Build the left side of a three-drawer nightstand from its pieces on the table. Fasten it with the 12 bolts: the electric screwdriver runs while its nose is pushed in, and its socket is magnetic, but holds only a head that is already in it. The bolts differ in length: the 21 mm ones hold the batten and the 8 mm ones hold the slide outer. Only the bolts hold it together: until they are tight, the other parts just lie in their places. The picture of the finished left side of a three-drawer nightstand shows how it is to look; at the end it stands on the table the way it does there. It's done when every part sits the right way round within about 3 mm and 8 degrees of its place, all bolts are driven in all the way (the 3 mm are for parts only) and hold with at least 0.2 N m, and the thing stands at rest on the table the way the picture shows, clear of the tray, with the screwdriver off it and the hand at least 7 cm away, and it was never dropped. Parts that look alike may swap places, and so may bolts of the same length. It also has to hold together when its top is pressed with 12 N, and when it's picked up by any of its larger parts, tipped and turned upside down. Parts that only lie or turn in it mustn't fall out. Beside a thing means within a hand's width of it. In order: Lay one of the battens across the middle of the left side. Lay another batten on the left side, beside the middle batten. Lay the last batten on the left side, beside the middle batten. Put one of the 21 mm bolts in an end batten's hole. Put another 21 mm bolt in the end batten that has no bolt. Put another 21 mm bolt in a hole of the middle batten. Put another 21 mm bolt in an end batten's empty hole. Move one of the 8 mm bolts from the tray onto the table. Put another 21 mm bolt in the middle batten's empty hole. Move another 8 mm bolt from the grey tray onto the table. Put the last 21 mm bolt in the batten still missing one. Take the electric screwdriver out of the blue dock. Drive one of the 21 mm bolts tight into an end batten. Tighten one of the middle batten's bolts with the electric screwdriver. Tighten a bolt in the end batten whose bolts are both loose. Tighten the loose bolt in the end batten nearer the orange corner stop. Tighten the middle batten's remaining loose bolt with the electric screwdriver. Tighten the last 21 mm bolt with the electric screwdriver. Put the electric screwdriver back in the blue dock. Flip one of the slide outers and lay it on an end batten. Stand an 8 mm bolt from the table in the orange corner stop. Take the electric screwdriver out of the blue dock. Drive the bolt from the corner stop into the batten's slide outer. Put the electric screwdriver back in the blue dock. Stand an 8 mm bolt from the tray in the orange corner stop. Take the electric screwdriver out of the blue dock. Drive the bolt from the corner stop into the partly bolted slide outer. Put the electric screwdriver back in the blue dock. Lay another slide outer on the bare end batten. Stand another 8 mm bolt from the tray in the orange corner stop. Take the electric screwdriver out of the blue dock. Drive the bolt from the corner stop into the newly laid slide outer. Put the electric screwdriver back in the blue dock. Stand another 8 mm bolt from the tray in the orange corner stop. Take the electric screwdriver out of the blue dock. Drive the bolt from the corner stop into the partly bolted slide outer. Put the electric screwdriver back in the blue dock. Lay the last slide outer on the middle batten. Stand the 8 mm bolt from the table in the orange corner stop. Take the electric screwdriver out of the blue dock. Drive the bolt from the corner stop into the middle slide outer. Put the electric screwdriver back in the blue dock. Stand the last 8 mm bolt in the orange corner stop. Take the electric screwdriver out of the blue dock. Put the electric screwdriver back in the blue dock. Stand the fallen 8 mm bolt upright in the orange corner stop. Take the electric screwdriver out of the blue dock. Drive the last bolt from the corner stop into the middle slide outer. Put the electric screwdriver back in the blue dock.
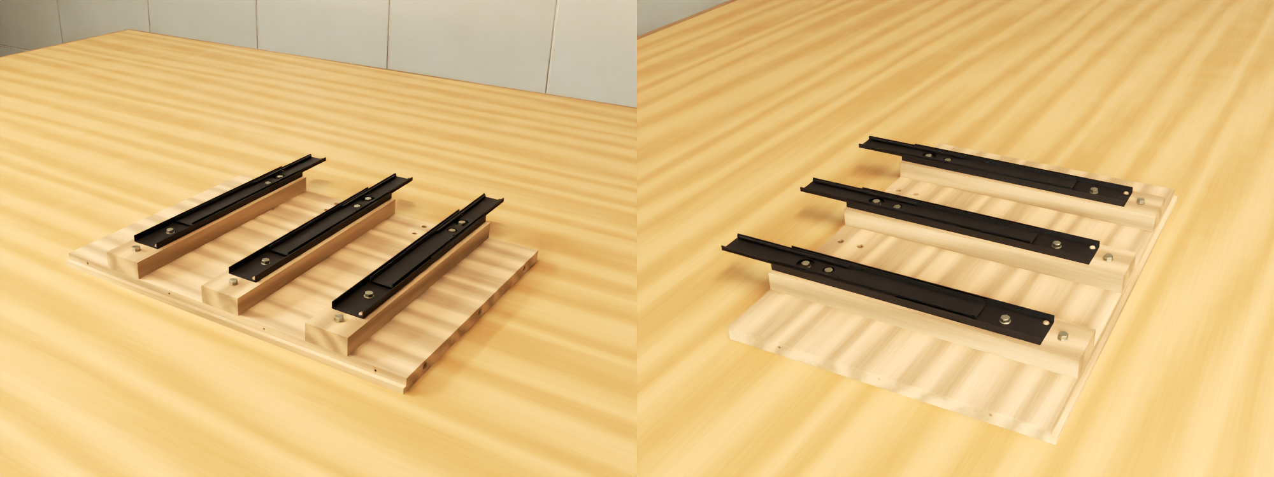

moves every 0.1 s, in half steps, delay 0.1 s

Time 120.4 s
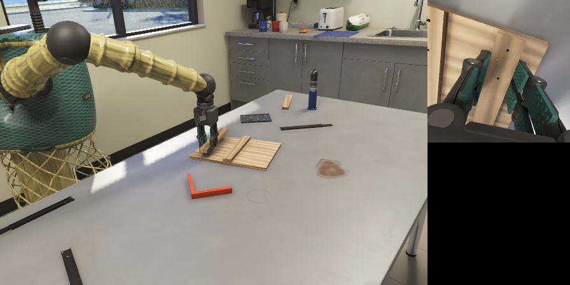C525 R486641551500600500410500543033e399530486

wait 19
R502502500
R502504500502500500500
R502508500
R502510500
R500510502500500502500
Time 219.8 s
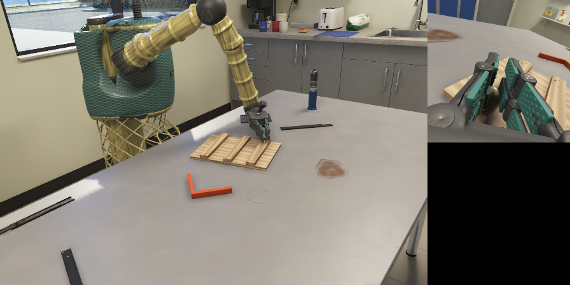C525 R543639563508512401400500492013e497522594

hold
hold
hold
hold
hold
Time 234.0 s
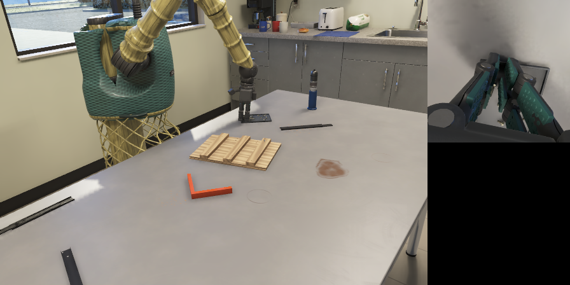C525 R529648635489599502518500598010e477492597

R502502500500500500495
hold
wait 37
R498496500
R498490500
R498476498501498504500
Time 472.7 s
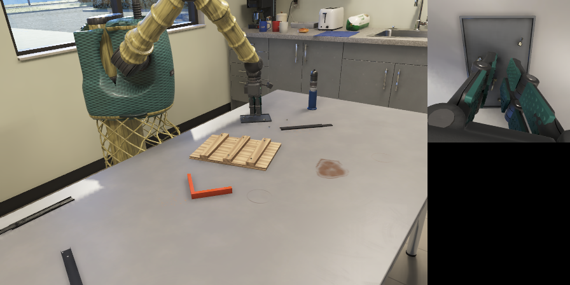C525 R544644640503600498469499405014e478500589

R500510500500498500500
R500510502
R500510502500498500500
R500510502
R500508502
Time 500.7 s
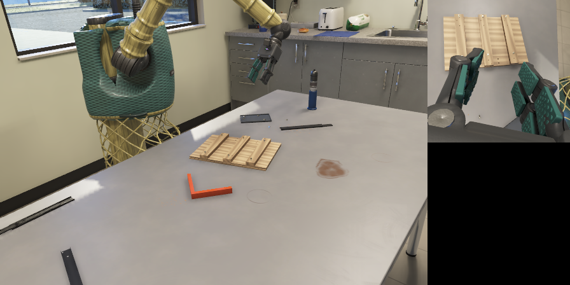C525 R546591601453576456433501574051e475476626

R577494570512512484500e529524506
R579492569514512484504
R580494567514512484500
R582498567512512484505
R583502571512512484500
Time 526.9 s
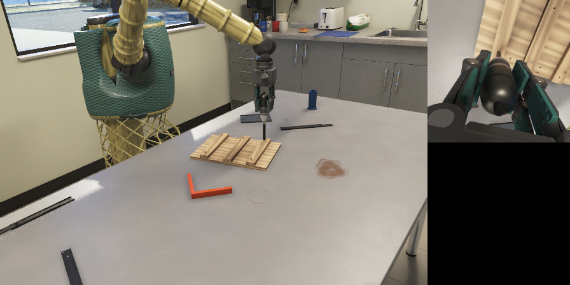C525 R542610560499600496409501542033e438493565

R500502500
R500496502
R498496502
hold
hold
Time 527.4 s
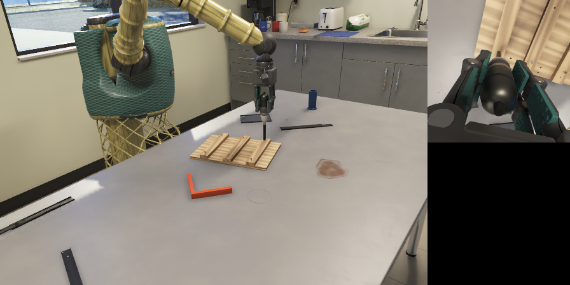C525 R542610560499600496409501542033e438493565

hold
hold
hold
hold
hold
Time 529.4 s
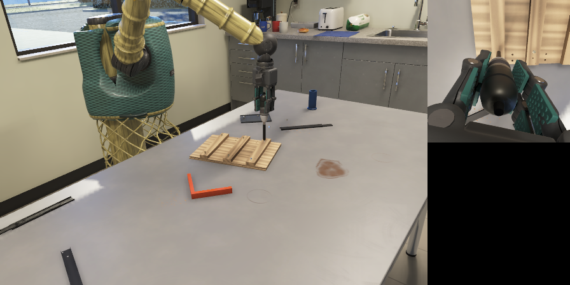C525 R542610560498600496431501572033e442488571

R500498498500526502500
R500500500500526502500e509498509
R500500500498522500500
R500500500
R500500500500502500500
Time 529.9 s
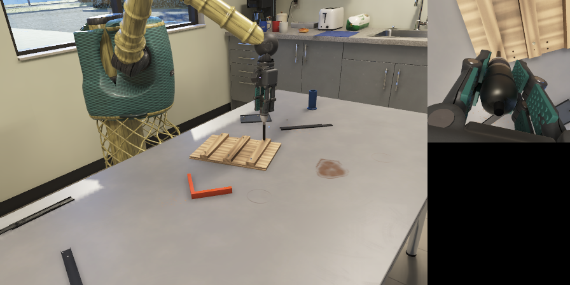C525 R542610560497600497448501586033e444487574

hold
R500500500
hold
hold
hold
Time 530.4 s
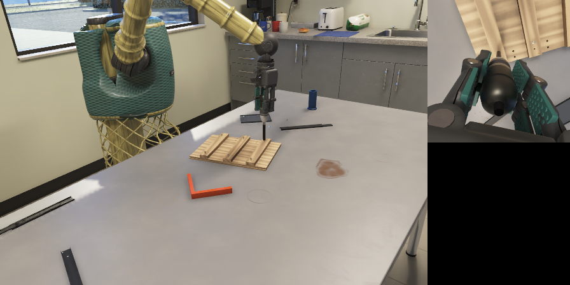C525 R542610560497600497448501586033e444487574

hold
hold
hold
hold
hold
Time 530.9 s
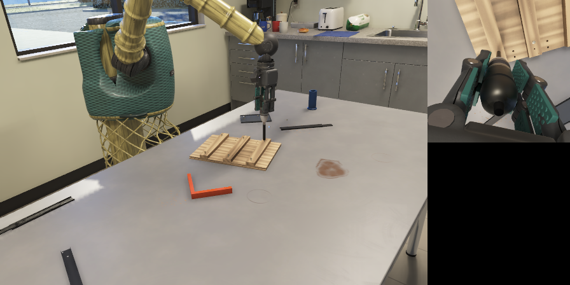C525 R542610560497600497448501586033e444487574

hold
hold
hold
hold
hold
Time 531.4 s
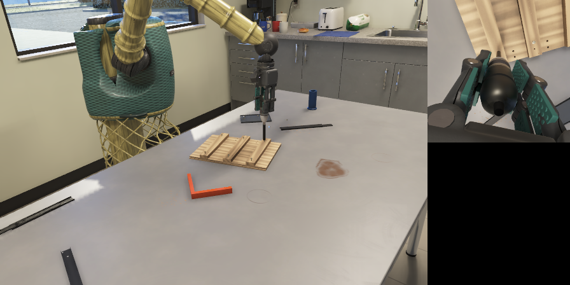C525 R542610560497600497448501586033e444487574

hold
hold
hold
hold
hold
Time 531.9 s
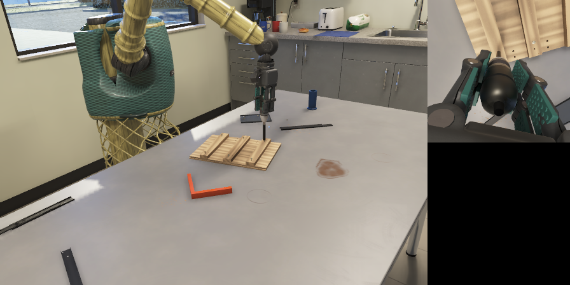C525 R542610560497600497448501586033e444487574

hold
hold
R500500502498496500500
R503498504498482500500
R503498504500470500500
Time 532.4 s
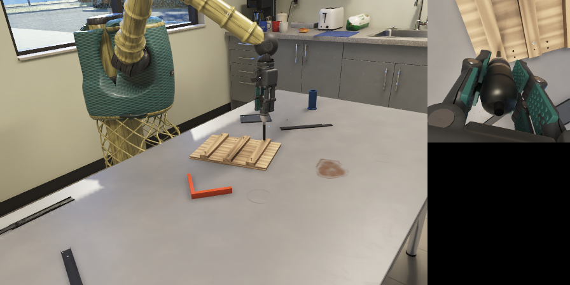C525 R542610560497600496446501584033e444487574

R500498502500466500500
R498496502500466500500
R498496502500466500500
R498496502500466500500
R498496502500466500500
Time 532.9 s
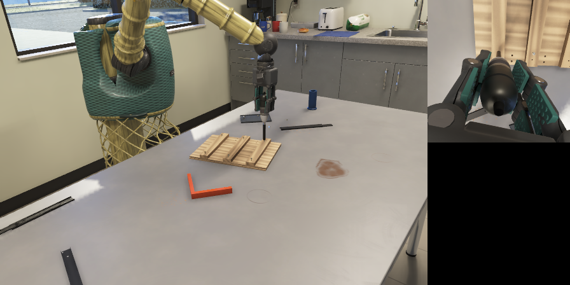C525 R542610560498600495420501559033e441490569

R498498502502466500500
R498498500500466498500e484518474
R498498500500466498500
R500498500500466500500
R502498500500468500500
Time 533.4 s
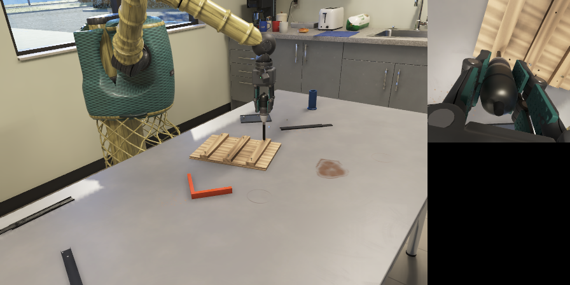C525 R542610560500600496406501533033e437493564

R502498500500468500500
R500498500500466500500
R502498502500466500500
R502498502500466500500
R500496502500466500500
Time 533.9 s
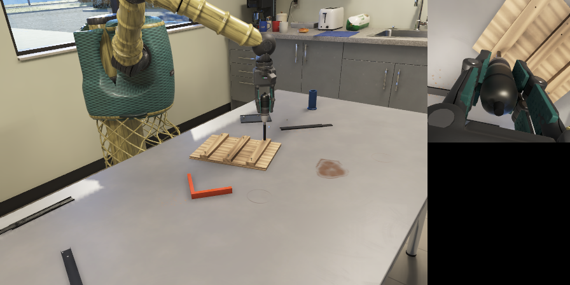C525 R543610560501600496400501498033e435498559

R500496502500472500500e490516483
R500496502500486500500
R500498502500496500500
hold
hold
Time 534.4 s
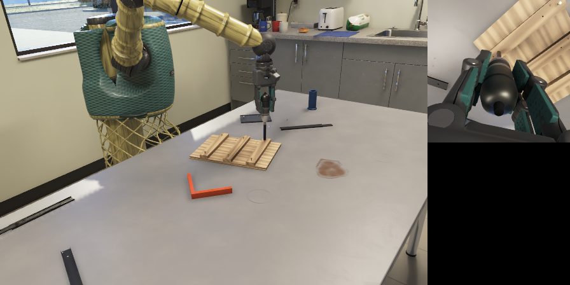C525 R543610560501600496401501485033e434500557

hold
hold
hold
hold
hold
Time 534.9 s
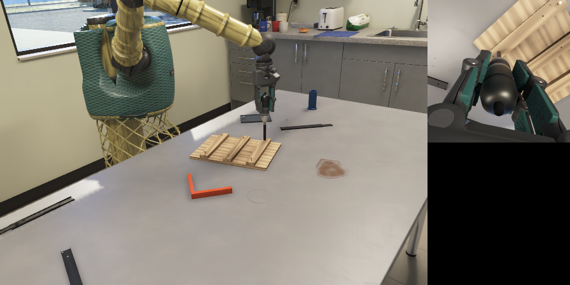C525 R543610560501600496401501485033e434500557

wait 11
R500498502
hold
R500498502
hold
R498500500
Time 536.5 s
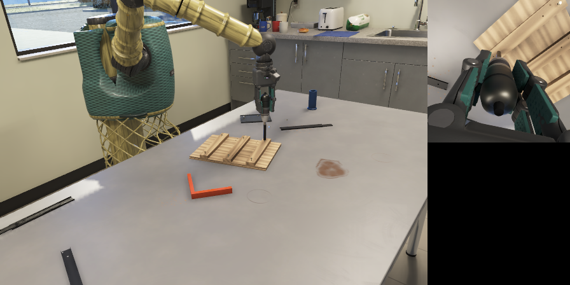C525 R543610560501600496401501485033e434500557

R498502500
R500496502
R500496502
hold
hold
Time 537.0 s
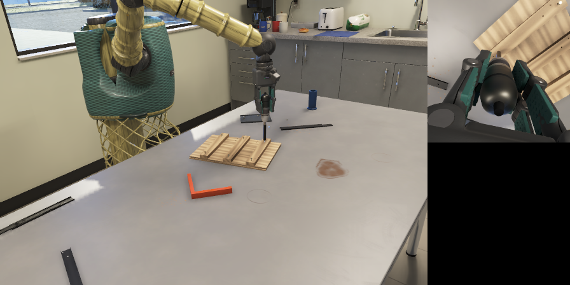C525 R543610560501600496401501485033e434500557

hold
hold
hold
hold
hold
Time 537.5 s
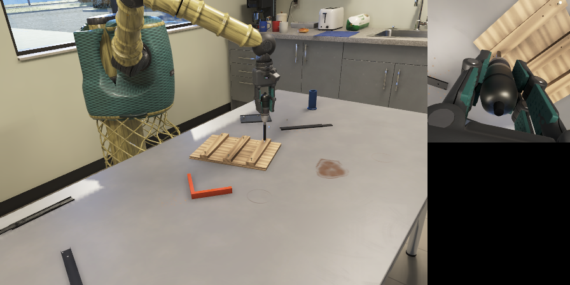C525 R543610560501600496401501485033e434500557

hold
hold
hold
hold
hold
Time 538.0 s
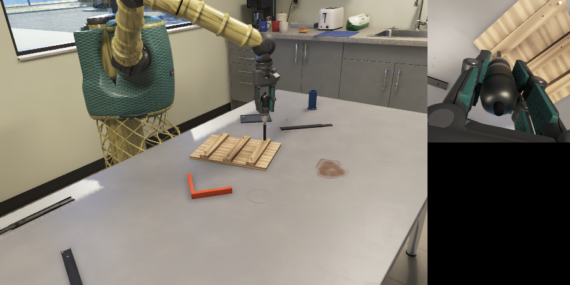C525 R543610560501600496401501485033e434500557

R498498502500506500500
R496498503500520500500
R496500503500530500500
R496500503500534500500
R498500500500534500500
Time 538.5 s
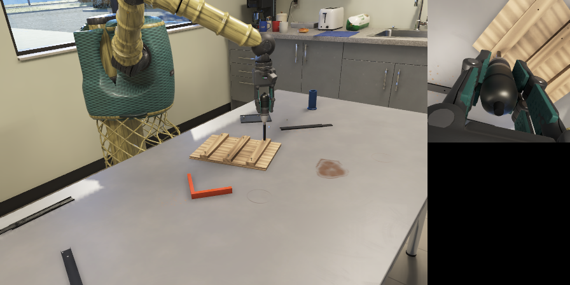C525 R542610560501600496400502505033e435497559

R498502500500534502500
R500502500500534502500
R500500500500534502500e514490514
R500500500500534502500
R500500500500534500500
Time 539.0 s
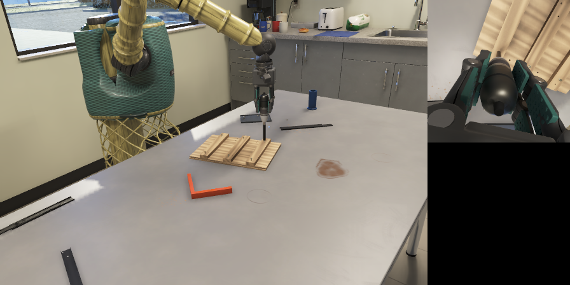C525 R542610560500600496407501537033e438493564

R500500502498534500500
R500500502498534502500
R500500502500534502500
R500500502500534500500e512492514
R498500502500532500500
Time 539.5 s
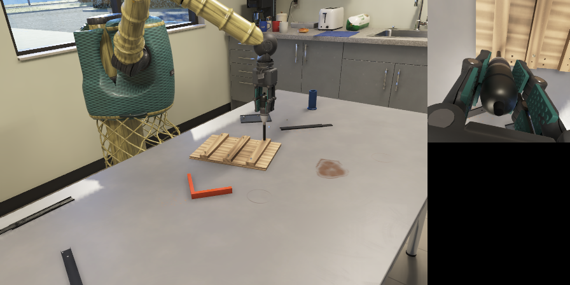C525 R542611560498600496424501565033e441490569

R498498502500534500500
R498496502500534502500
R501498504500534502500
R500498502500526502500
R500498502500512502500
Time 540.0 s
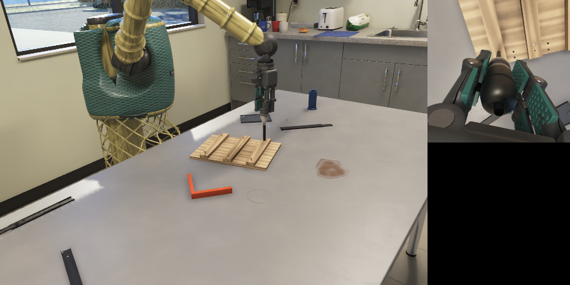C525 R542611560497600496446501584033e444487573

hold
hold
hold
hold
hold
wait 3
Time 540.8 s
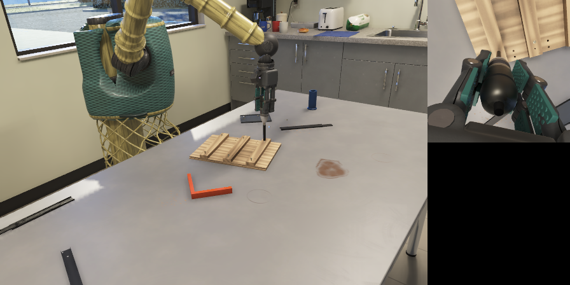C525 R542611560497600497448501586033e445486574

hold
hold
hold
hold
hold
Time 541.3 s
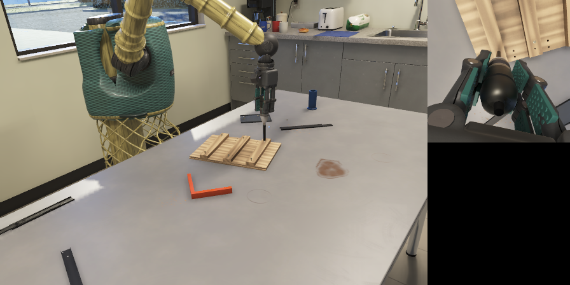C525 R542611560497600497448501586033e445486574

hold
hold
hold
hold
hold
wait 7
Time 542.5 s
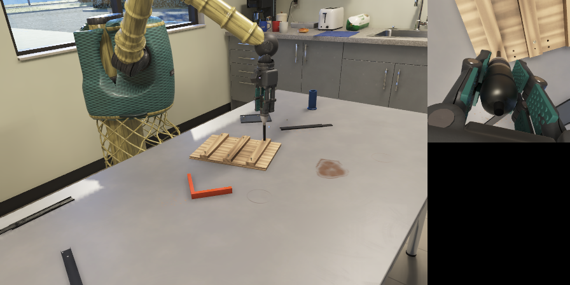C525 R542611560497600497448501586033e445486574

hold
hold
hold
hold
hold
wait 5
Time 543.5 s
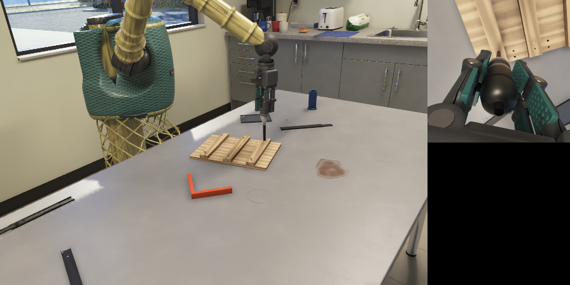C525 R542611560497600497448501586033e445486574

hold
hold
hold
hold
hold
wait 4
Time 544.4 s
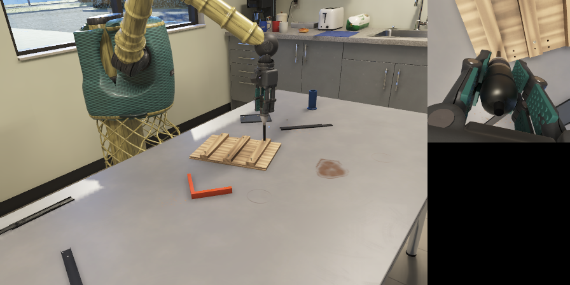C525 R542611560497600497448501586033e445486574

hold
hold
hold
hold
hold
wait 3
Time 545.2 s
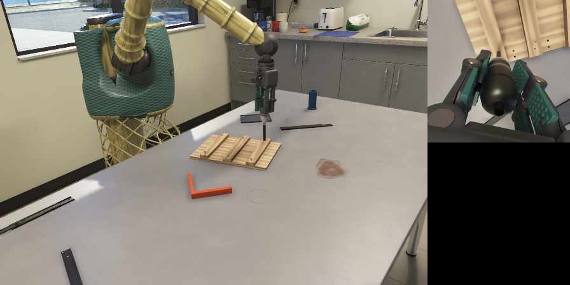C525 R542611560497600497448501586033e445486574

hold
hold
hold
hold
hold
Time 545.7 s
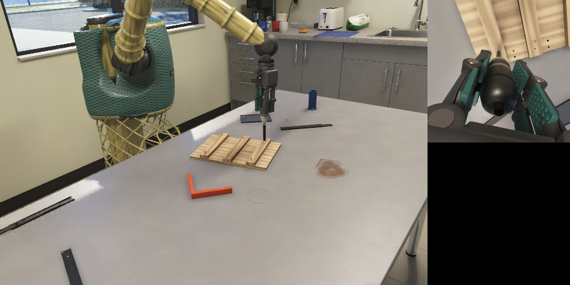C525 R542611560497600497448501586033e445486574

hold
hold
hold
R498500500
hold
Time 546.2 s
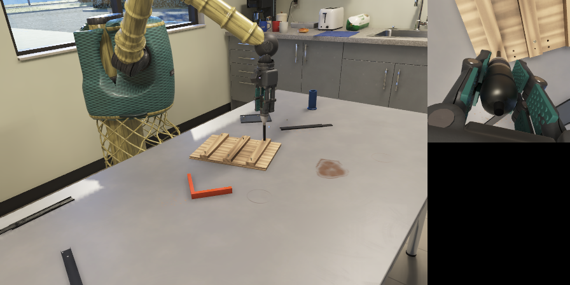C525 R542611560497600497448501586033e445486574

R498502502
R498502502
R498504500
hold
R500504500
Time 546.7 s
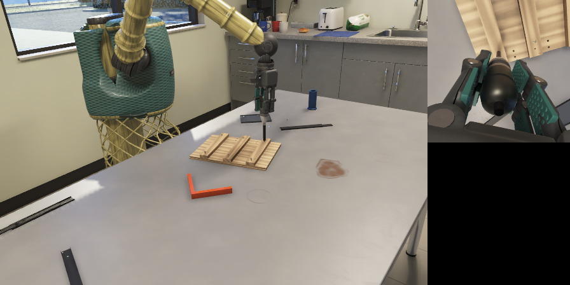C525 R542611560497600497448502586033e445486574

R498506502
R498508502
hold
hold
hold
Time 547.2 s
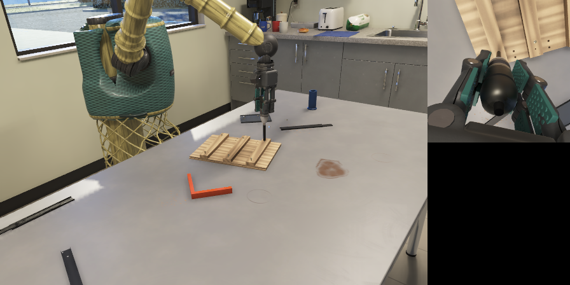C525 R542611560497600496448502586033e445486574

hold
hold
R500506500
hold
hold
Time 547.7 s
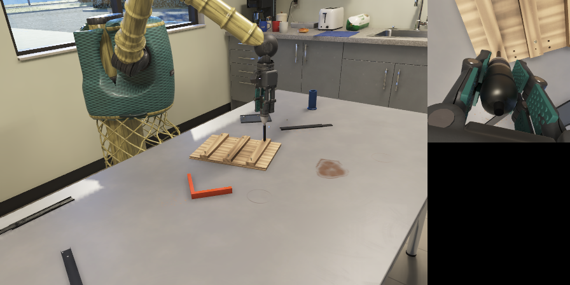C525 R542612560497600496448502586033e445487574

hold
hold
hold
R498506502
hold
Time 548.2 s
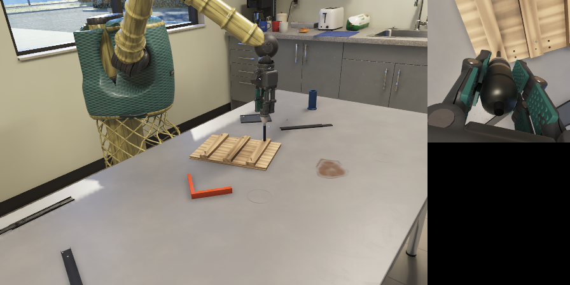C525 R542612560497600497448501586033e445487574

hold
hold
hold
hold
hold
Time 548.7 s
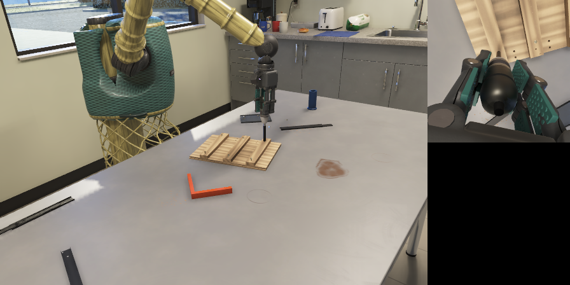C525 R542612560497600496448502586033e445487574

R498506500
hold
hold
hold
hold
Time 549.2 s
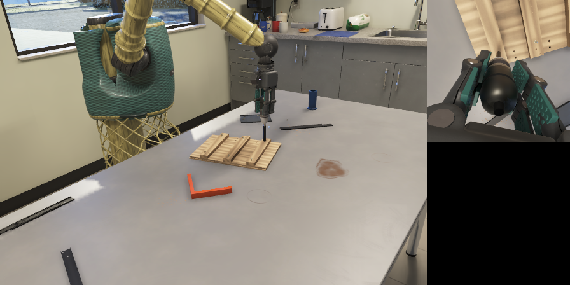C525 R542612560497600497448501586033e445487574

R498504502
hold
R500504502
R500506502
hold
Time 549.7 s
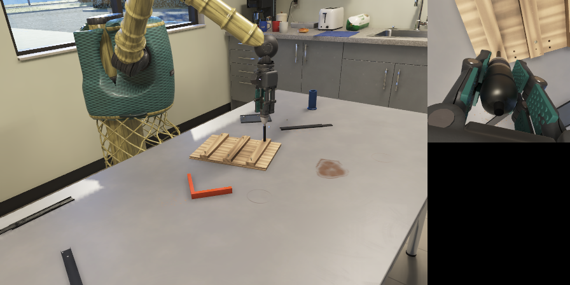C525 R542612560497600496448502586033e446487574

hold
R498504500
hold
hold
R498506502
